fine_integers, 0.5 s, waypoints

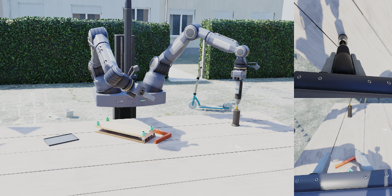R 550 -2 209, -22 82 -53, 97 25 0, 60. L 484 546 206, 0 0 -100, 68 -73 0, 36. Base. Camera 1901 -369 538, -94 25 -23, 25 97 2
55007,-237,20916,-13607,-17638,-7558,5988,48420,54559,20609,-29240,-11473,-34,3579,0,0,0

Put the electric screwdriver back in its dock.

54984,-309,20951,-13621,-17680,-7539,5988,48470,54752,17809,-29240,-11505,-21,1962,-7,26,-3
